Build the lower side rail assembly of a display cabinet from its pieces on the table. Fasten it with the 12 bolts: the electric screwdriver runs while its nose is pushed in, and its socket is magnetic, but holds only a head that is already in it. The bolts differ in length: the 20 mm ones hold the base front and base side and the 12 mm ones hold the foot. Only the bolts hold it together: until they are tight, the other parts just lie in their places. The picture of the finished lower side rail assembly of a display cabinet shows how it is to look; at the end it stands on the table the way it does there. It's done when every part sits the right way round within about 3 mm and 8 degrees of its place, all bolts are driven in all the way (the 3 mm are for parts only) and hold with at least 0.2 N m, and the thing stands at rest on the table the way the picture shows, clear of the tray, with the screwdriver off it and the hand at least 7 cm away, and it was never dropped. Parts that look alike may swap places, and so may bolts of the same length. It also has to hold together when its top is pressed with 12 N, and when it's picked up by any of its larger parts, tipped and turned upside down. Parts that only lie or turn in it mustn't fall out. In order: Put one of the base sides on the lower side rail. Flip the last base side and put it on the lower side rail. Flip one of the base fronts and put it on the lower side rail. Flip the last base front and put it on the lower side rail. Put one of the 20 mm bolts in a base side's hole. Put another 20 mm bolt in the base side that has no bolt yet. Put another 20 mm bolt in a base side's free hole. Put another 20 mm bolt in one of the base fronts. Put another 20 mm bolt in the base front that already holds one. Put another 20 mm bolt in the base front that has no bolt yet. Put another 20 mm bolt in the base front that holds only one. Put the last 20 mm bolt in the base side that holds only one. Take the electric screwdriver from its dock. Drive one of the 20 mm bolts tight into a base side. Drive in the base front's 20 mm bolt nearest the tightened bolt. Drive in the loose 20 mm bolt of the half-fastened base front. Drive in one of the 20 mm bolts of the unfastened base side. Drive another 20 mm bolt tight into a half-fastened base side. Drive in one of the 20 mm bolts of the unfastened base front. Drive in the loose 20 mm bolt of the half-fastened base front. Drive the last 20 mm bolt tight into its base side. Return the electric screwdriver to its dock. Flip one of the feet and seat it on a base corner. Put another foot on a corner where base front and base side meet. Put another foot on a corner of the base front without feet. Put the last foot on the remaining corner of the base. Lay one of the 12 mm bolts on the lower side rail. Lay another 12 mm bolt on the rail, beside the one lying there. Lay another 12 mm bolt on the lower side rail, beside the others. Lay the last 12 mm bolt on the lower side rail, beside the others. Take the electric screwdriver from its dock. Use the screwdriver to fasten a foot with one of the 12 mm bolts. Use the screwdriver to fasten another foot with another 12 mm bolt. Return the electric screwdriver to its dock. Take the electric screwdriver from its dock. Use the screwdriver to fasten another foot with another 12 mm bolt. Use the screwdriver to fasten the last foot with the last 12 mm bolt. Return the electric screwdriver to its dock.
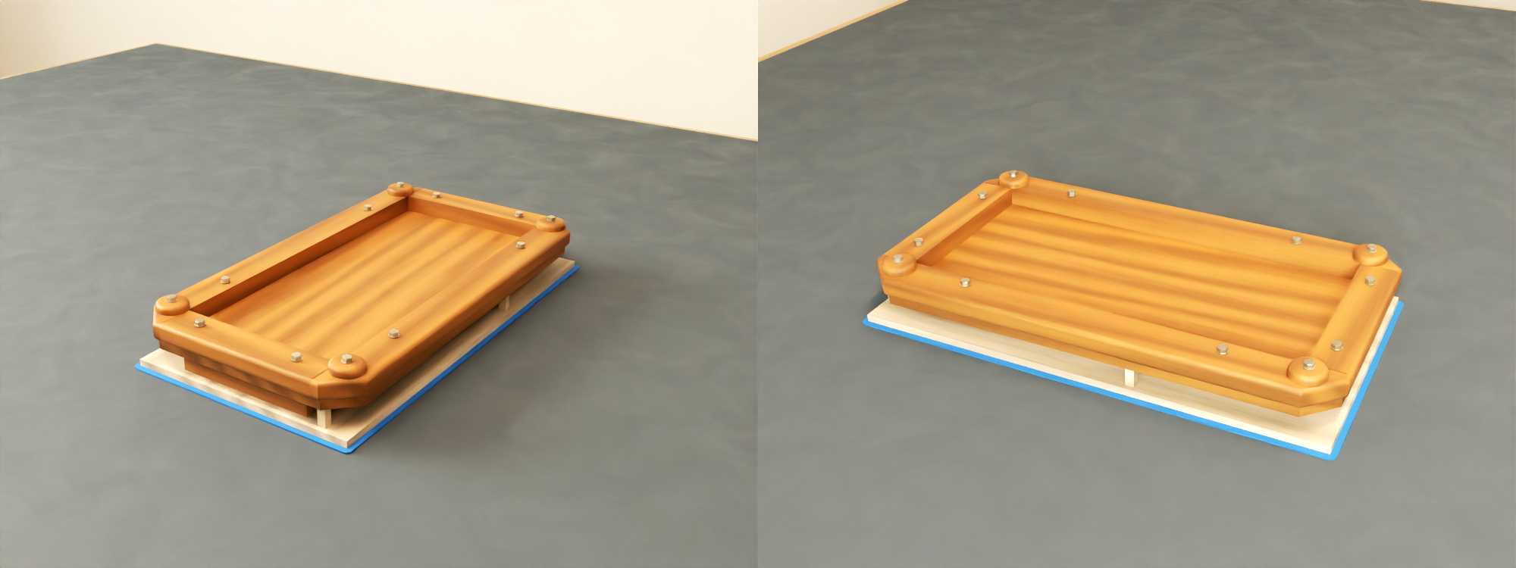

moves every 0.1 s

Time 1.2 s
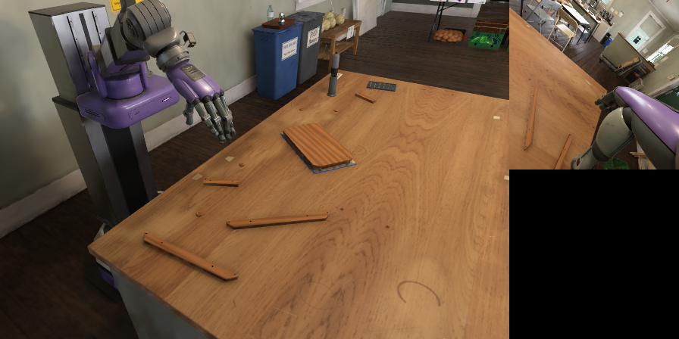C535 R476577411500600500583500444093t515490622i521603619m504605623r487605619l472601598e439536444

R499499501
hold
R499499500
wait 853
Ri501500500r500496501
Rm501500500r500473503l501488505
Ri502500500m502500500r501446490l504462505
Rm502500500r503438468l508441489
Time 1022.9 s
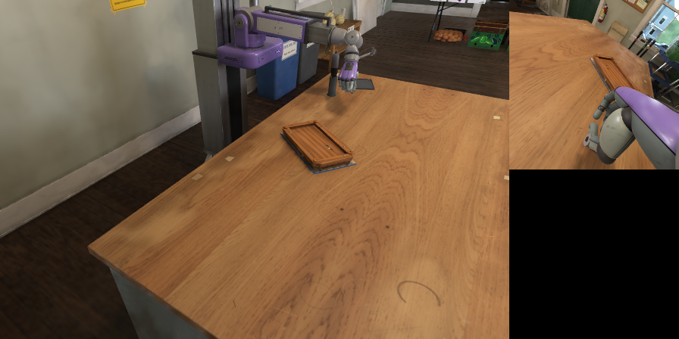C535 R610644611518598498453507412000t518536604i519560604m506537586r492531578l482532570e589591650

R525499548
R525499548501500499500
R525499548501500499500
R525499549
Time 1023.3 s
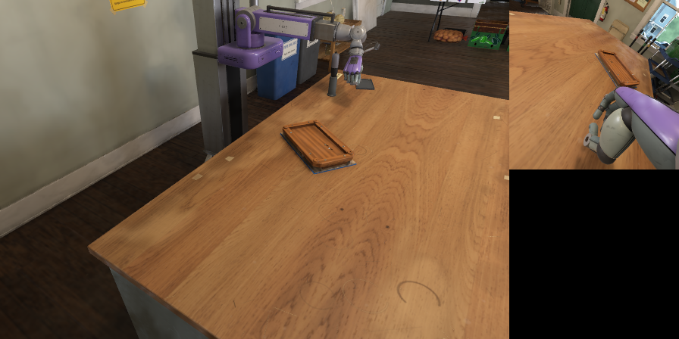C535 R620643631519598499453508412000t518536604i519560604m506537586r492531578l482532570e597591666

R524499548501499499500
R524499547
R524499547
R524500547
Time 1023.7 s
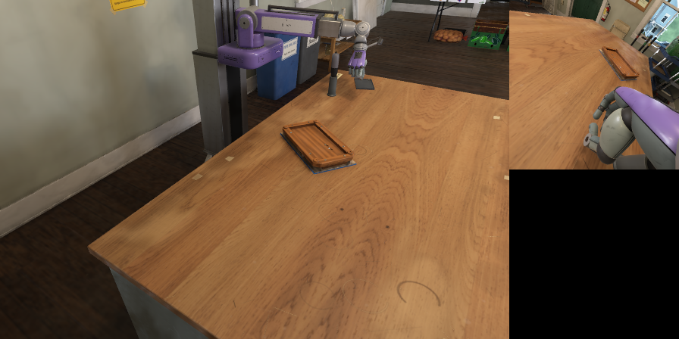C535 R630643650520598499453509412000t518536604i519560604m506537586r492531578l482532570e605591682

R524501548
R524502547500500500500
R524505546
R525509547500500501500
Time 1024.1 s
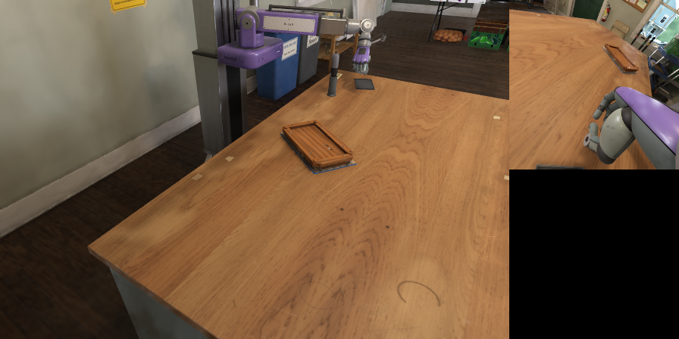C535 R639645668520598498453508412000t518536604i519560604m506537586r492531578l482532570e614592699

R524512546500500502500
R523515545499500503500
R523518544499500503500
R522520543499500503500
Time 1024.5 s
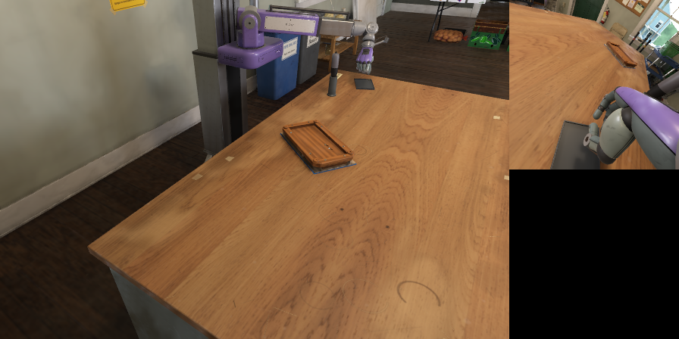C535 R650652689515599496453504412000t518536604i519560604m506537586r492531578l482532570e626598715

R522521543499499503500
R522521543500497503500
R521521541500495503500
R518520535500494503500
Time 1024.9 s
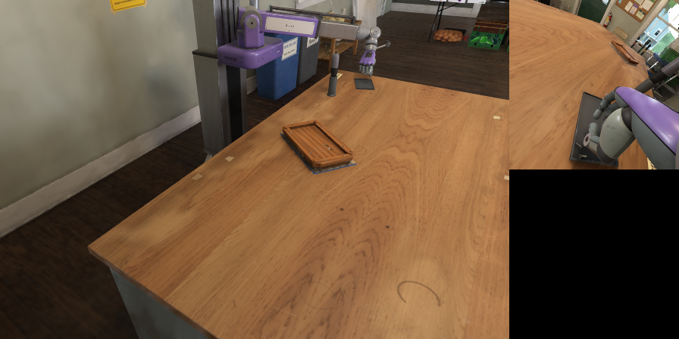C535 R659661706511599495457500410000t518536604i519560604m506537586r492531578l482532570e636607731

R513518526
R507518514501498501500
R502514504501499500500
hold
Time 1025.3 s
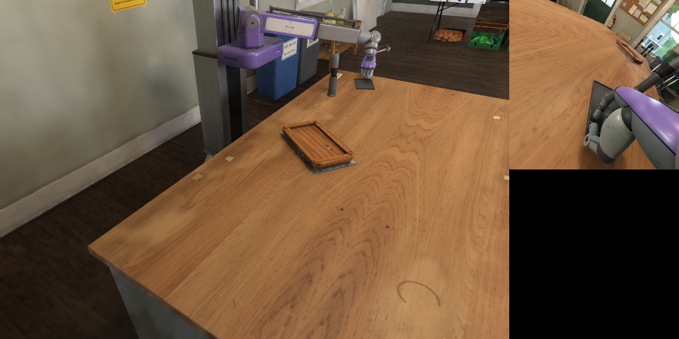C535 R662668711509599496459500409000t518536604i519560604m506537586r492531578l482532570e640613737

R499501500
hold
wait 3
R499499499500502500500
R499499500500507500500
